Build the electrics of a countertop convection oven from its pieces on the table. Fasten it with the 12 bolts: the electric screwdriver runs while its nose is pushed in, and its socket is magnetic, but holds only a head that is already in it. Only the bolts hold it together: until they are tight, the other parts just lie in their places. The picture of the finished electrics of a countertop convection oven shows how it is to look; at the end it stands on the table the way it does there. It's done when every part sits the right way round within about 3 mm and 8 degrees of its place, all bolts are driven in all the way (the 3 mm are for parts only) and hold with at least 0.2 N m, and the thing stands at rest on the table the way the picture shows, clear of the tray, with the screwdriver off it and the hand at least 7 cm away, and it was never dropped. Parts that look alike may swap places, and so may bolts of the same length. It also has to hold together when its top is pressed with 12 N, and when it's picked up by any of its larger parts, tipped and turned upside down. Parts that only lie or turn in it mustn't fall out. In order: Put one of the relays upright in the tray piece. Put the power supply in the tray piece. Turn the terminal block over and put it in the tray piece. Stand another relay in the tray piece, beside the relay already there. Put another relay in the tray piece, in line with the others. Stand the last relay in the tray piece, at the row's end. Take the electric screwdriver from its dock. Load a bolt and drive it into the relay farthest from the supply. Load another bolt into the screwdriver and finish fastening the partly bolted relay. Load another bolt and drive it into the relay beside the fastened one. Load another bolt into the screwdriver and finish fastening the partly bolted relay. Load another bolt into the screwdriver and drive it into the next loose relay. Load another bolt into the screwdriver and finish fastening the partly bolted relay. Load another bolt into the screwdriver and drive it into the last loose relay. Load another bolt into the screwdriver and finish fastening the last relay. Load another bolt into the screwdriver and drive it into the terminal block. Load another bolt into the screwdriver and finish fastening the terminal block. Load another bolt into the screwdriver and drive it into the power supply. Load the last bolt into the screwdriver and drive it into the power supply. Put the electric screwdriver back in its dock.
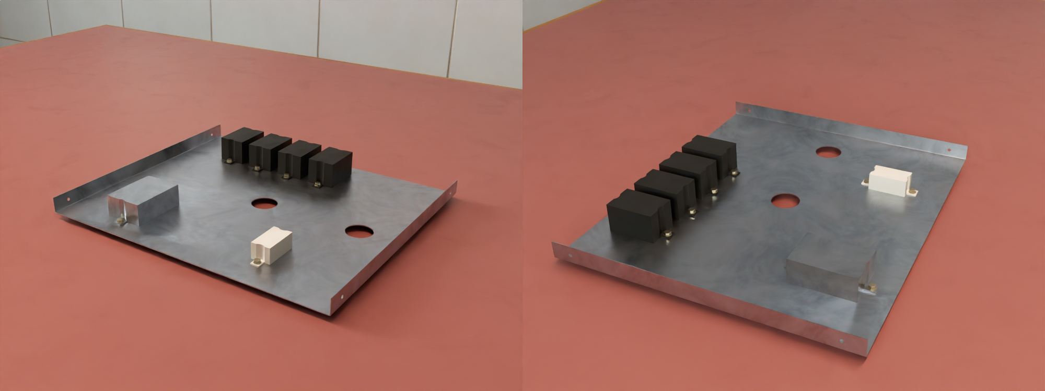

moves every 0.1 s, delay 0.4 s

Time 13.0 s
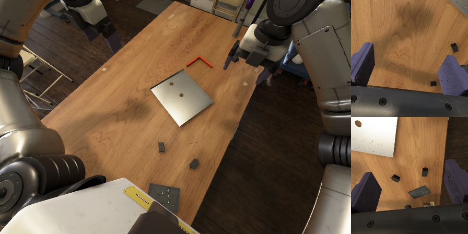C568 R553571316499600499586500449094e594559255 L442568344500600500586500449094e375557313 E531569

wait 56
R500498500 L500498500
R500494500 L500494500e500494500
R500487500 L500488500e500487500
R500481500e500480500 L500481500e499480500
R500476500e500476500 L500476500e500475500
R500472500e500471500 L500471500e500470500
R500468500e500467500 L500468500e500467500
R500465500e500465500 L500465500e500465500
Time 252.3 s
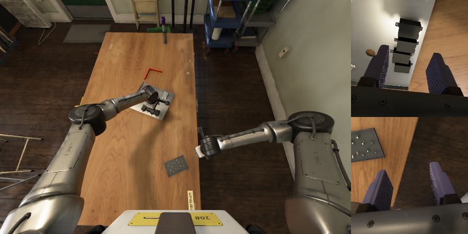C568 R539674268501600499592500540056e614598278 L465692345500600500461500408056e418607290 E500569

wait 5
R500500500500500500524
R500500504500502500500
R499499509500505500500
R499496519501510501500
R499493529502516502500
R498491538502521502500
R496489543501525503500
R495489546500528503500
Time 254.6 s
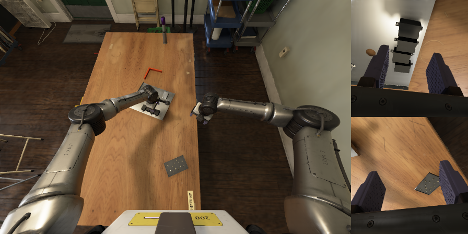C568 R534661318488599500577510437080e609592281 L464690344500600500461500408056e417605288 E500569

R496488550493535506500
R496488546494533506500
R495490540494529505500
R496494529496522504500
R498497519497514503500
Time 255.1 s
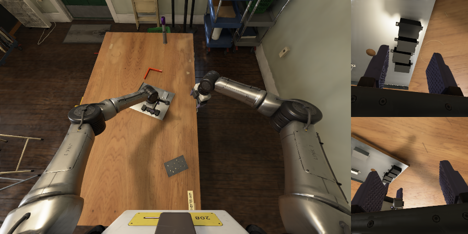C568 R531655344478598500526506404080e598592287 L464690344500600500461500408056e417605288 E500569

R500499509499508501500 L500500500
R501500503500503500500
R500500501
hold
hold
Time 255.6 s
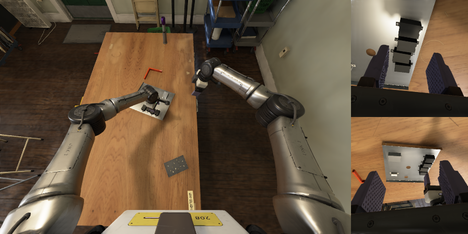C568 R530652357472596501491499400080e589593291 L464690344500600500461500408056e417605288 E500569

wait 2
B502499500
B506499502
B513500503
B519500505
B526499506
B531499508
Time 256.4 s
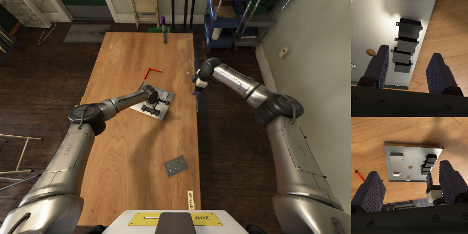C569 R529653357472596502491499400080e588593291 L463691343500600500462500408056e416606288 E500569

B537499509
B542498511
B548498512
B552498513
B557496514
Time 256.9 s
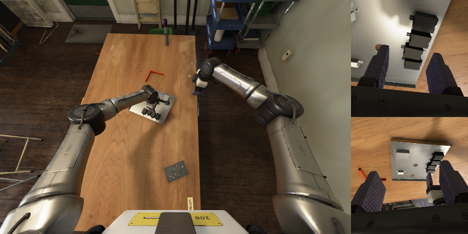C569 R528654362472596502491499400080e587594298 L462691348500600500462500407056e415607294 E500569

B561495515
B565495516
B568494517
B570492518
B572491518
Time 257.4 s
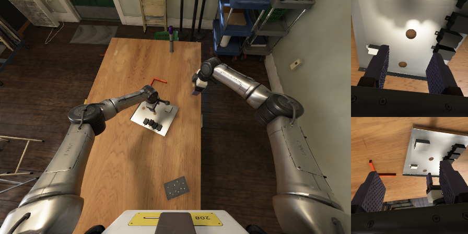C569 R528653362472596502491499400080e588594300 L462691348500600500462500407056e416606295 E500569

B574490518
B575489519
B576488519
B575487519
B575486519
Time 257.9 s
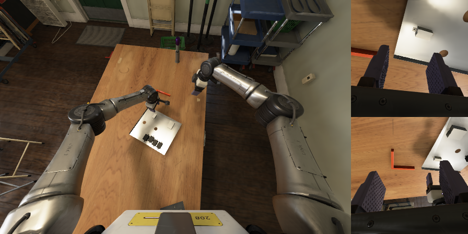C569 R527654361472596502492499400080e586594300 L461691347500600500463500407056e415607294 E500569

B574485519
B572484518
B570483518
B568483517
B565484517
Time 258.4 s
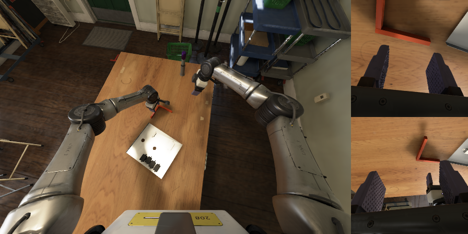C569 R532652361472596502492499400080e592593300 L466690346500600500463500407056e420605294 E500569

B561484516
B557483515
B553484514
B548485512
B543486511
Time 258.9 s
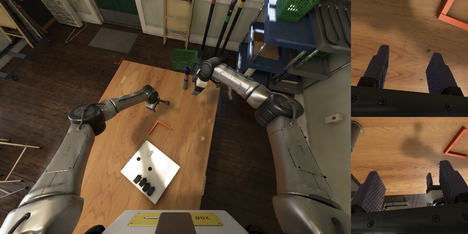C569 R527656365472596502492499400080e587597302 L461694350500600500463500407056e416609296 E500569

B538487510
B533489509
B527491507
B521493506
B516494504
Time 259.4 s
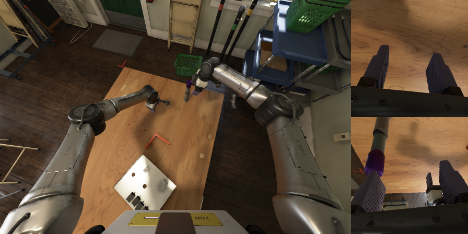C569 R531654360472596502490499400080e591595295 L465692346500600500461500408056e419607292 E500569

B510496503
hold
hold
hold
hold
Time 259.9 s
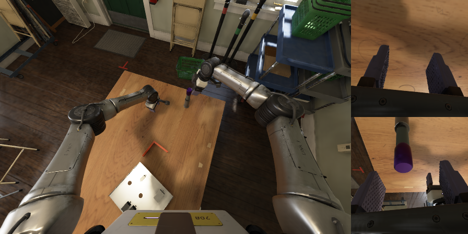C569 R531652361472596502491499400080e591592294 L465689346500600500462500408056e419605291 E500569

hold
hold
hold
hold
hold
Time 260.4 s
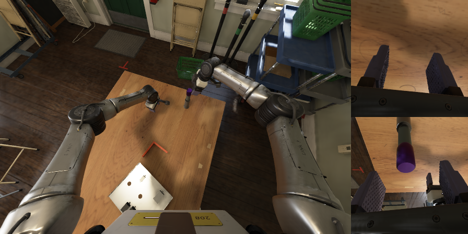C569 R529652355472596502491499400080e589593289 L463690341500600500462500408056e417605285 E500569

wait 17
R500501500500500500482
R499503501
R497507501
R495515502
R493522503
R491527504
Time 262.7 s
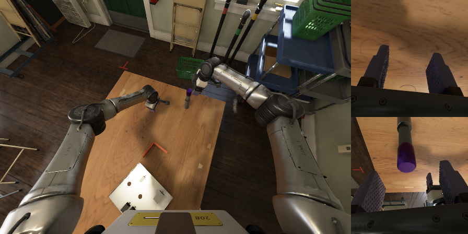C569 R529652355472596502491499400080e588593289 L463690341500600500462500408056e417605285 E500569

R490529504500500500487
R490528503
R491525502
R493520502
R495516502
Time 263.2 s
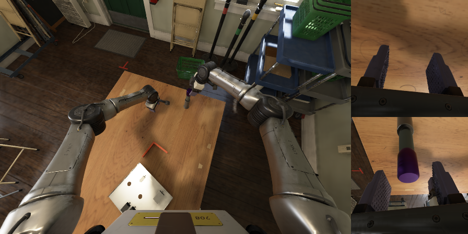C569 R526662357472596502491499400058e580599289 L463690341500600500462500408056e417605285 E500569

R496510502
R498507501
hold
hold
R500500500
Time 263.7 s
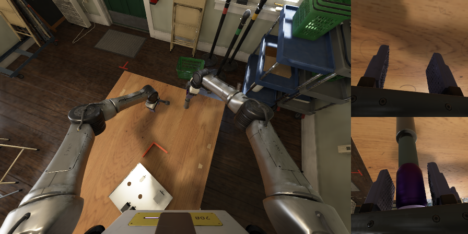C569 R522673358472596502491499400050e571604289 L463690341500600500462500408056e417605285 E500569

R500500500500500500460
R500500500500500500460
R500500500500500500460
hold
R500500500500500500460
hold
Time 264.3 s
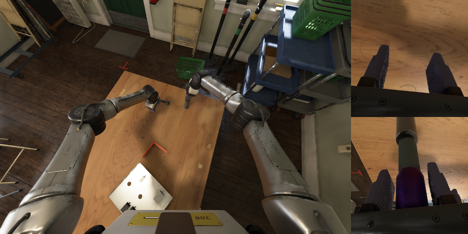C569 R521675358472596502491499400046e571604289 L463690341500600500462500408056e417605285 E500569

hold
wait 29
R500496500
R500489500
R500478500e513487504
R500467500
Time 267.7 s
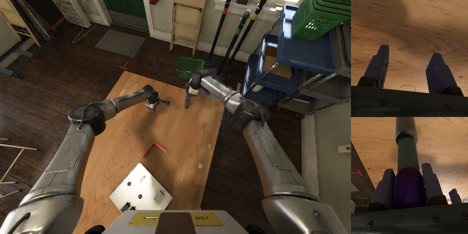C569 R521675358472596502491499400037e570604289 L463690341500600500462500408056e417605285 E500569

R502461500
R501459499
R500459499
R499458500
R499461501
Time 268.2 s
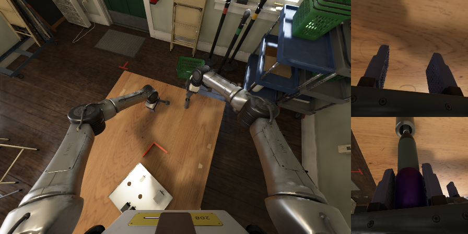C569 R522662358472596502491499400037e577598290 L463689341500600500462500408056e417605285 E500569

R499467501e506481503
R499476501
R500484502
hold
R500497501
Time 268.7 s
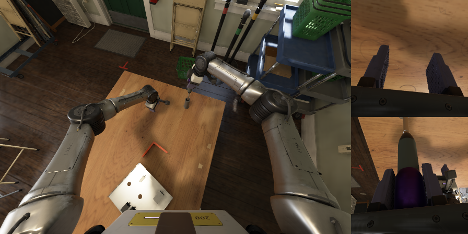C569 R521641357472596502491499400037e583589292 L463690341500600500462500408056e417605285 E500569

R500499500
hold
hold
hold
hold
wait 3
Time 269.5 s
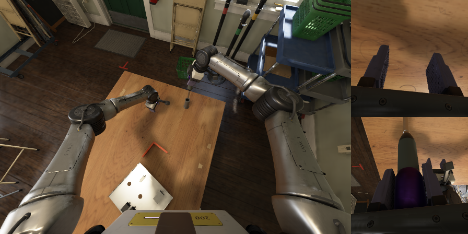C569 R521639358472596502491499400037e583587292 L463690341500600500462500408056e417605285 E500569

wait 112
L500500500500500500538
R500499499500498500500 L501500497501502500500
R501500497501496499500 L503500491502505500500
R502501492501492499500 L505501480504511501500
R504501487501487499500 L508503468506517501500
R506501483501482498500 L510505458508522501500
R506501479501478497500 L511506453509525501500
R507502476501474497500 L512504451509525501500
R508502474501471497500e515497495 L513502451509524502500e486500494
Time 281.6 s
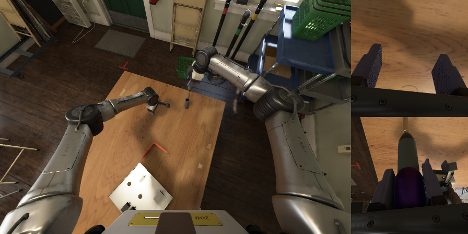C569 R522640355473596500500500400037e586587291 L464690335499600504452503413084e411605284 E500569

R509501473501470498500 L514501451509523502500
R509501473500470498500 L514501452509522501500
R509502472500470498500 L514502450508521501500
R508503472500469498500 L514503448508519501500
R510502471499469498500 L514503448507518500500
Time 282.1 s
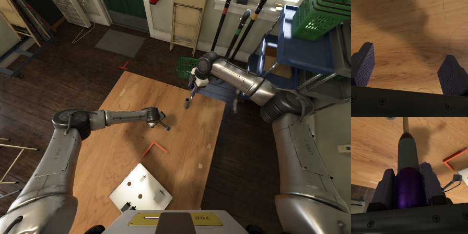C569 R525641343479597492543502410037e593587289 L471692310502598521419514443094e402605280 E500569

R510502470499468498500e512496495 L515502450507517500500
R511502470498468499500 L515501451506516500500
R511502470498469499500 L515502450506515500500
R511502470497469500500 L514503449505514500500e513520493
R510502470497469500500 L512504448504513501500
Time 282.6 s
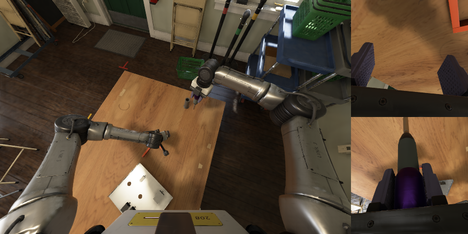C569 R530642328489598483584500446037e600587286 L478693284511594533404519477094e402612275 E500569

R510501472496471500500e508496496 L511503449504512501500
R509501474496473500500 L510502449503511501500e510529479
R507501478497476500500 L511502448502510502500e511532475
R507501482497480500500 L512503447501509503500e514533473
R506500488498486500500 L513502448501509504500e515532469
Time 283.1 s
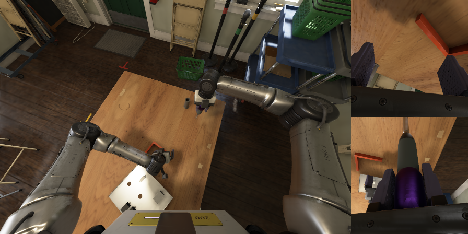C569 R536644313501597476600499500037e606586283 L485694257519591538402519504094e408622271 E500569

R504500492498491500500 L511504449500509505500
R501500495 L511504449500509506500e518530466
L513503449499509507500e521529463
R501499500500500500500 L513502451499508508500e519527460
L511503456499508507500e517522462
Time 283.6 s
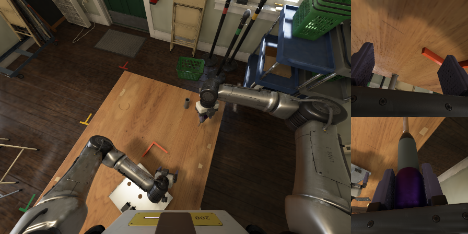C569 R540645303510596473593501537037e608585282 L492695228521591536404513524094e415639256 E500569

R500499501 L507503467499506506500
R499499501 L504502479499504504500e507510479
L503500491
hold
L500500500
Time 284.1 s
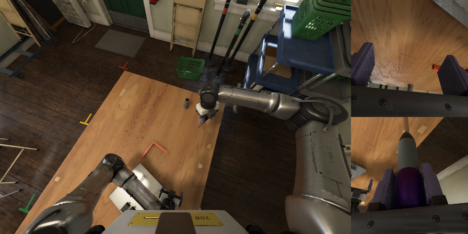C569 R540645302510596472593501538037e608585281 L497697204514593533407501537094e425651238 E500569

hold
hold
hold
hold
hold
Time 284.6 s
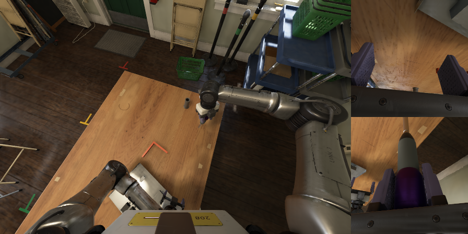C569 R540645302510596473593501538037e608585281 L498697202514594532408500538094e425653235 E500569

B496502502
B489504505
B481506509
B475510513
B468513517
B461515520
B455518522
B451522525
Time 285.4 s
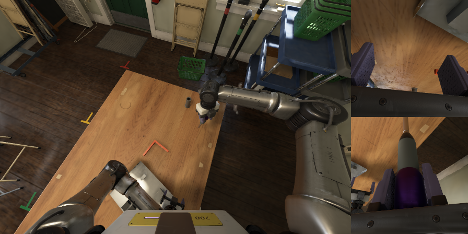C568 R540644301511596473592501539037e608585281 L500696199513594532407500537094e426652231 E500569

B446525528
B442527530
B439530531
B437533533
B436536534
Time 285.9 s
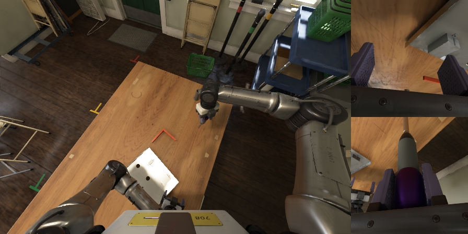C568 R533646298511596473592501539037e601586278 L493698196513594532407500537094e419653227 E500569

B436538534
B437539534
B439540534
B441541534
B444542533
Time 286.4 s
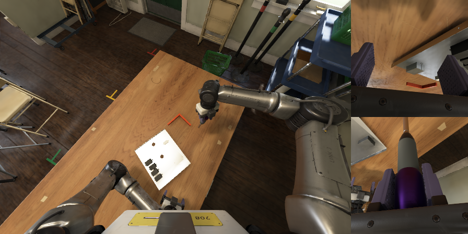C569 R535646298511596473592501539037e600586276 L495698196513594532407500537094e419653224 E500569

B447541531
B451539529
B456537526
B462534524
B467531521
